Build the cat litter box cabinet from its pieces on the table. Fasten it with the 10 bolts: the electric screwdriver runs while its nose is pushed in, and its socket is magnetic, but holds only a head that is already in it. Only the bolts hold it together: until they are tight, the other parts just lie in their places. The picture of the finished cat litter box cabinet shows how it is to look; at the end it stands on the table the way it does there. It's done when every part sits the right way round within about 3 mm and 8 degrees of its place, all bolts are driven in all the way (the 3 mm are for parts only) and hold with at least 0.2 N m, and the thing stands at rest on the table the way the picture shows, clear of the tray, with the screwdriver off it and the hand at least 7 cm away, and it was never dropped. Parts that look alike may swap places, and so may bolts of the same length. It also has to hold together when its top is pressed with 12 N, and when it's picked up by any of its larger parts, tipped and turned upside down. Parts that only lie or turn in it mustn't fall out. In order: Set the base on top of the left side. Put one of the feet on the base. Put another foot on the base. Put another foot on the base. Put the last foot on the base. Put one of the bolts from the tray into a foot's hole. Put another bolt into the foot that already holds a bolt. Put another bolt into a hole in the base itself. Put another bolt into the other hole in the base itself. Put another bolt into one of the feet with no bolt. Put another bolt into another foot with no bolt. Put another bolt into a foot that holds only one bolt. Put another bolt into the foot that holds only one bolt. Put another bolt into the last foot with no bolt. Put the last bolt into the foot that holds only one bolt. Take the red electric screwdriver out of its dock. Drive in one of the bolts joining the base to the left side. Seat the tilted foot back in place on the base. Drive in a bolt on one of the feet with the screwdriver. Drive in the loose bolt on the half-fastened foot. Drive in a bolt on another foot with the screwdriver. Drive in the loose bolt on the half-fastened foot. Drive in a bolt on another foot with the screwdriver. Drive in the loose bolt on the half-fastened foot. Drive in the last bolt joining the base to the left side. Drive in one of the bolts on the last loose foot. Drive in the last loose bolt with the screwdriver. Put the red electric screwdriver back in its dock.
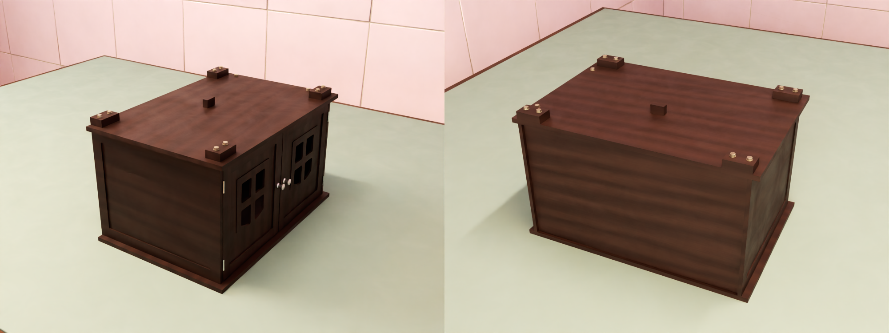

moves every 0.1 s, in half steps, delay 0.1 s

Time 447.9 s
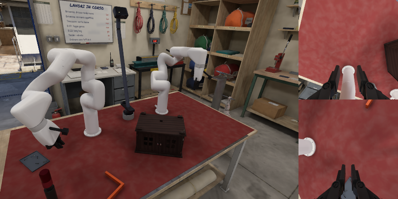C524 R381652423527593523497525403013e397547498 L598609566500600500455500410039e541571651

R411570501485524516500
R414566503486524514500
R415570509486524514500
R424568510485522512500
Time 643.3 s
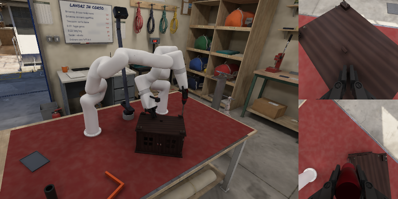C524 R562602500533594495479502402036e436557497 L512640493540581457427500431007e533547604

hold
hold
hold
hold
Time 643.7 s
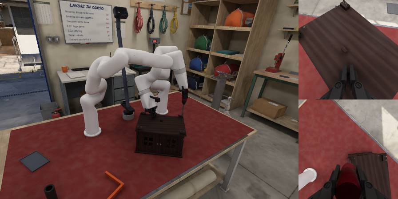C524 R562602500534594495479502402036e436557497 L512640493540581457427500431007e533547604

hold
hold
hold
hold
R494522494
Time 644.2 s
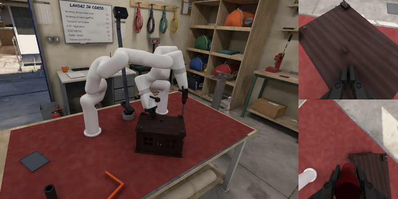C524 R562602500534594495479502402036e436557497 L512640493540581457427500431007e533547604

hold
hold
R496520492
hold
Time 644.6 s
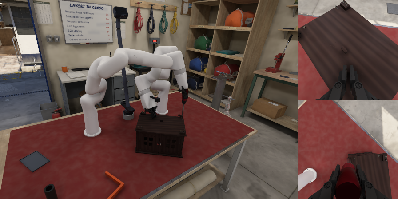C524 R562602500534594495479502402036e435557497 L512640493540581457427500431007e533547604

hold
hold
hold
hold
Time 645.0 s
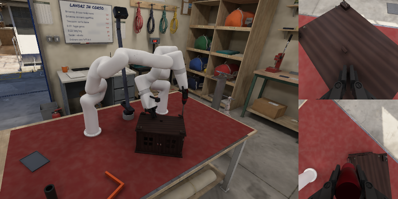C524 R562602500534594495479502402036e436557497 L512640493540581457427500431007e533547604

hold
R494522494
hold
hold
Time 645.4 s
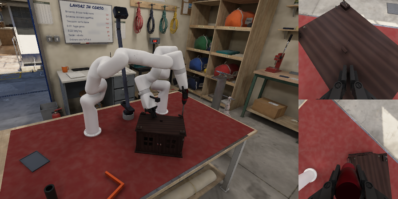C524 R562602500534594495479502402036e436557497 L512640493540581457427500431007e533547604

hold
hold
hold
hold
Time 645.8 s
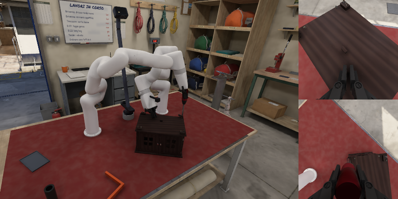C524 R562602500534594495479502402036e436557497 L512640493540581457427500431007e533547604

hold
hold
hold
hold
hold
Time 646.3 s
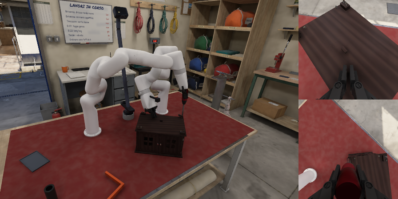C524 R562602500534594495479502402036e436557497 L512640493540581457427500431007e533547604

hold
hold
hold
hold
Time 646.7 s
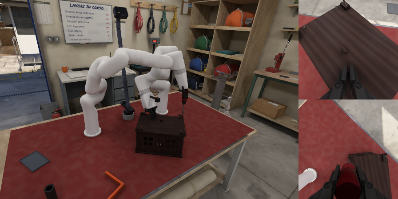C524 R562602500534594495479502402036e436557497 L512640493540581457427500431007e533547604

hold
hold
hold
hold
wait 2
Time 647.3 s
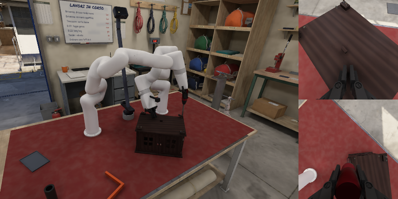C524 R562602500534594495479502402036e436557497 L512640493540581457427500431007e533547604

Re507502519
hold
hold
hold
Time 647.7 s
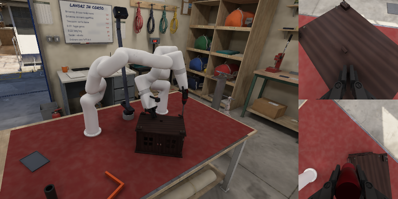C524 R562602500534594495479502402036e435557499 L512640493540581457427500431007e533547604

hold
hold
hold
hold
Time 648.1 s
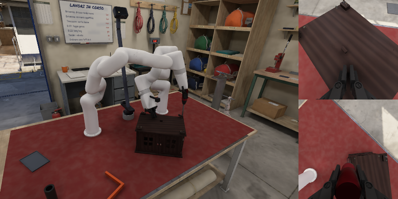C524 R562602500534594495479502402036e435557499 L512640493540581457427500431007e533547604

hold
hold
hold
hold
hold
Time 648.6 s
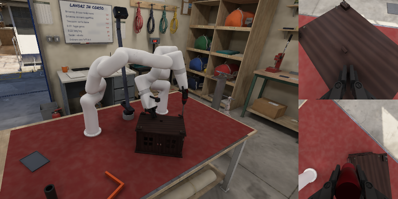C524 R562602500534594495479502402036e435557499 L512640493540581457427500431007e533547604

hold
hold
hold
hold
hold
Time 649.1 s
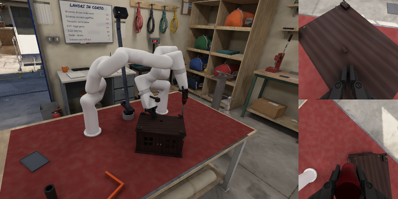C524 R562602500534594495479502402036e435557499 L512640493540581457427500431007e533547604

hold
hold
R494522494
hold
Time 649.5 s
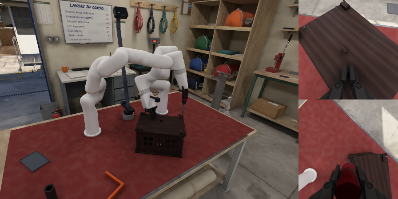C524 R562602500534594495479502402036e435557499 L512640493540581457427500431007e533547604

hold
hold
hold
hold
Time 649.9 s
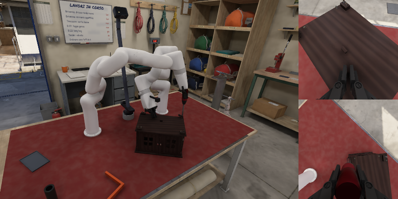C524 R562602500534594495479502402036e435557499 L512640493540581457427500431007e533547604

hold
hold
hold
hold
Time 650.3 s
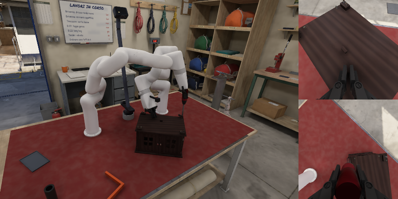C524 R562602500534594495479502402036e435557499 L512640493540581457427500431007e533547604

hold
hold
hold
hold
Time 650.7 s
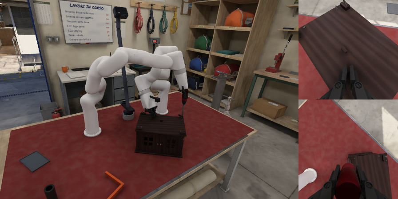C524 R562602500534594495479502402036e435557499 L512640493540581457427500431007e533547604

hold
hold
hold
hold
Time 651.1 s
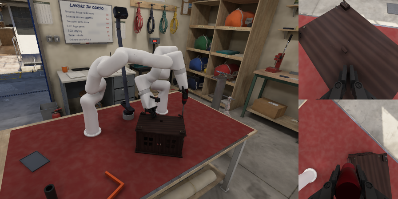C524 R562602500534594495479502402036e435557499 L512640493540581457427500431007e533547604

hold
hold
hold
hold
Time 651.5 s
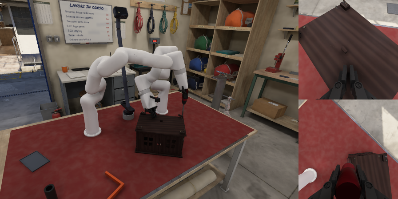C524 R562602500534594495479502402036e435557499 L512640493540581457427500431007e533547604

hold
hold
hold
hold
hold
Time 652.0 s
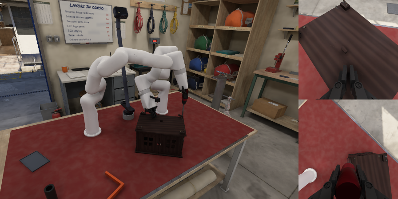C524 R562602500534594495479502402036e435557499 L512640493540581457427500431007e533547604

hold
hold
hold
hold
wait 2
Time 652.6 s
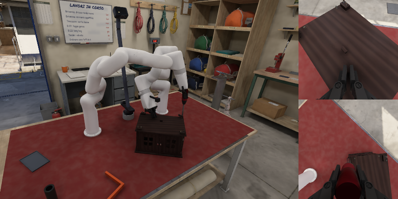C524 R562602500534594495479502402036e435557499 L512640493540581457427500431007e533547604

hold
hold
hold
hold
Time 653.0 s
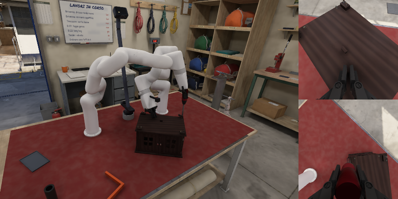C524 R562602500534594495479502402036e435557499 L512640493540581457427500431007e533547604

hold
hold
hold
hold
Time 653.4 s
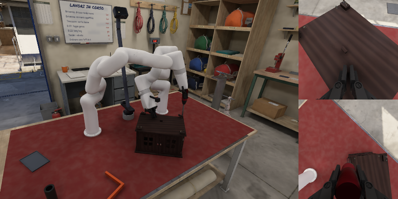C524 R562602500534594495479502402036e435557499 L512640493540581457427500431007e533547604

hold
hold
hold
hold
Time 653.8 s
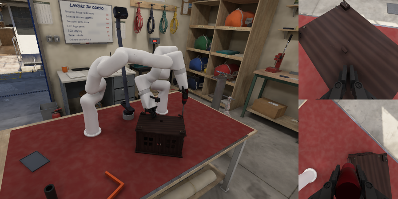C524 R562602500534594495479502402036e435557499 L512640493540581457427500431007e533547604

hold
hold
hold
hold
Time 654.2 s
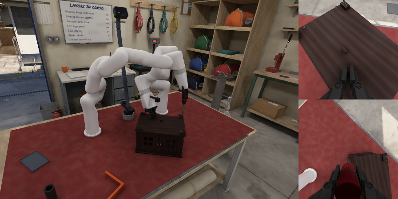C524 R562602500534594495479502402036e435557499 L512640493540581457427500431007e533547604

hold
hold
hold
hold
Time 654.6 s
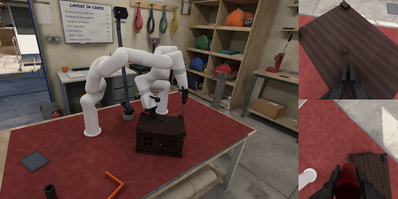C524 R562602500534594495479502402036e435557499 L512640493540581457427500431007e533547604

hold
hold
hold
hold
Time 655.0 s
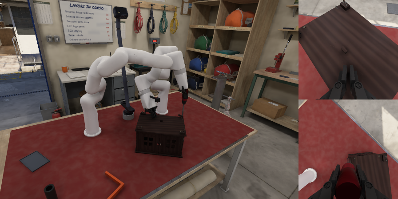C524 R562602500534594495479502402036e435557499 L512640493540581457427500431007e533547604

hold
hold
hold
hold
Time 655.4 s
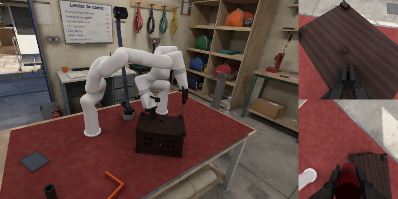C524 R562602500534594495479502402036e435557499 L512640493540581457427500431007e533547604

hold
hold
hold
hold
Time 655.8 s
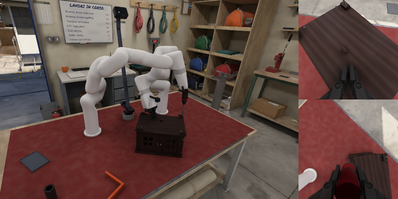C524 R562602500534594495479502402036e435557499 L512640493540581457427500431007e533547604

hold
hold
hold
hold
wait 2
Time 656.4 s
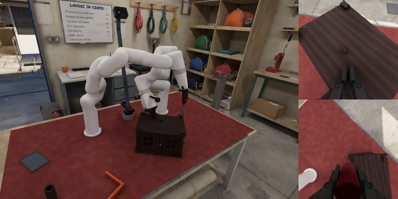C524 R562602500534594495479502402036e435557499 L512640493540581457427500431007e533547604

hold
hold
hold
hold
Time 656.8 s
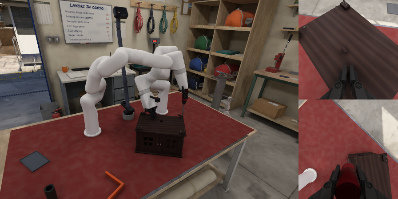C524 R562602500534594495479502402036e435557499 L512640493540581457427500431007e533547604

hold
hold
hold
hold
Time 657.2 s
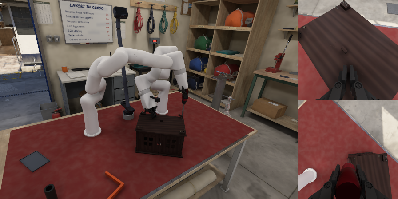C524 R562602500534594495479502402036e435557499 L512640493540581457427500431007e533547604

hold
hold
hold
hold
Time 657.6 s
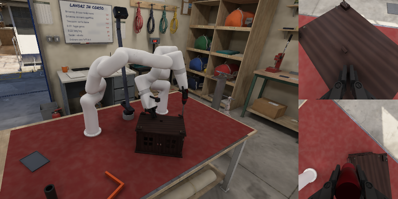C524 R562602500534594495479502402036e435557499 L512640493540581457427500431007e533547604

hold
R494522494
hold
hold
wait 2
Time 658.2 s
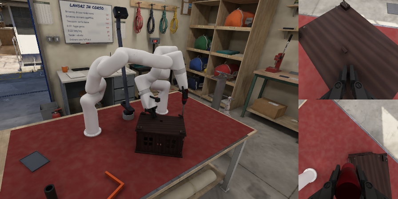C524 R562602500534594495479502402036e435557499 L512640493540581457427500431007e533547604

hold
R494516494
R494502494
R494486494
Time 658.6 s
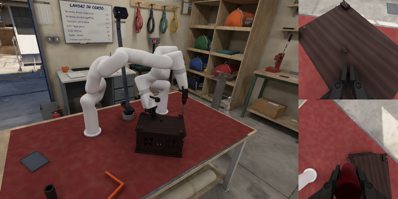C524 R562602500534594495479502402036e435557499 L512640493540581457427500431007e533547604

R494474494
R496470495
R492478504
R487498506
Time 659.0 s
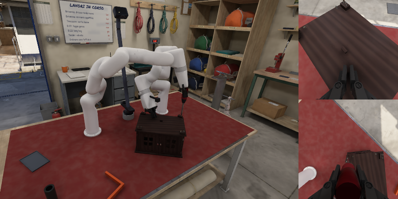C524 R561597499531595493479500402036e437558499 L512640493540581457427500431007e533547604

hold
hold
hold
hold
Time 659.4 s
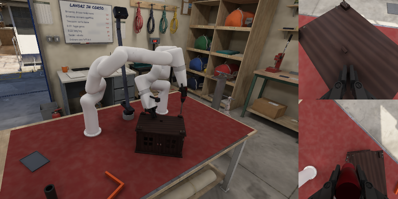C524 R560598500531595493479500402036e435557499 L512640493540581457427500431007e533547604

hold
hold
hold
hold
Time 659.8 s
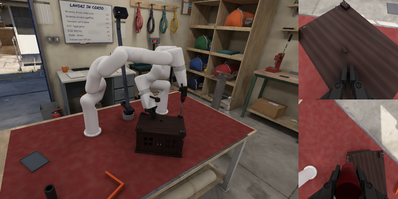C524 R560598500531595494479500402036e435557499 L512640493540581457427500431007e533547604

hold
hold
hold
hold
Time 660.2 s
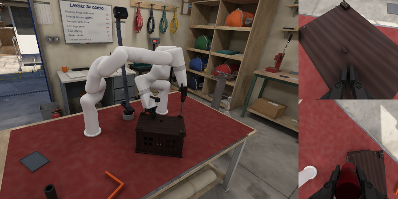C524 R560598500531595494479500402036e435557499 L512640493540581457427500431007e533547604

hold
hold
hold
hold
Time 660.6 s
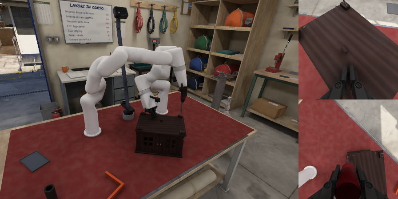C524 R560598500531595494479500402036e435557499 L512640493540581457427500431007e533547604

hold
hold
hold
hold
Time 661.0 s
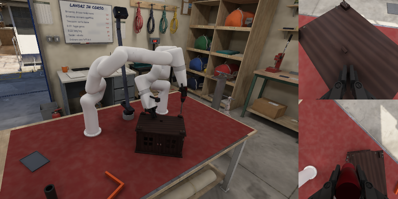C524 R560598500531595494479500402036e435557499 L512640493540581457427500431007e533547604

hold
hold
hold
hold
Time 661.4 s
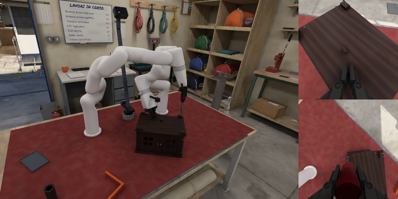C524 R560598500531595494479500402036e435557499 L512640493540581457427500431007e533547604

hold
hold
hold
hold
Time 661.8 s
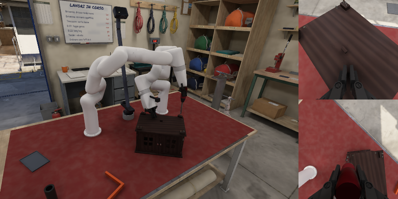C524 R560598500531595494479500402036e435557499 L512640493540581457427500431007e533547604

hold
hold
hold
hold
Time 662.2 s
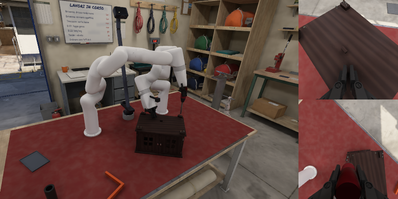C524 R560598500531595494479500402036e435557499 L512640493540581457427500431007e533547604

hold
hold
hold
R502498501
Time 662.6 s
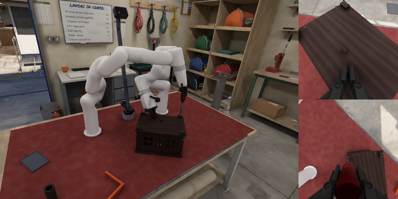C524 R560598500531595494479500402036e435557499 L512640493540581457427500431007e533547604

R506500502
R509504504
R511506502
R509506501
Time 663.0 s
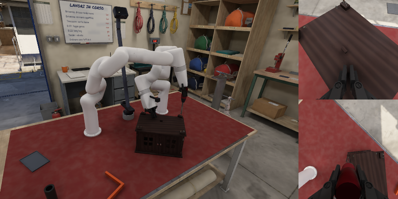C524 R561599501530595494479500402036e437558499 L512640493540581457427500431007e533547604

R506504499
R501506498
R499504497
R499500494
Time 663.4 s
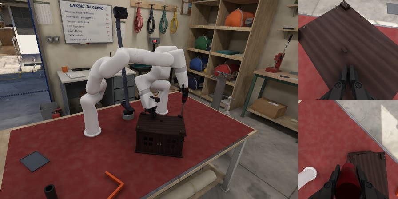C524 R562600500531595494479500402036e438558499 L512640493540581457427500431007e533547604

R499500494
hold
hold
R498500499
